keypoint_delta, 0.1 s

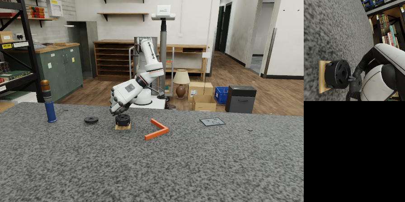R -175 425 911, -46 83 31, -63 -6 -77, 0, tips 25 51 154, 26 80 156, 9 64 89, -14 61 79, -31 60 72. Base. Camera 487, 0 36 93, 100 -1 0

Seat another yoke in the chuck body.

R500502500t501513494i503486493m500500500r500500500l501500500 B500500500
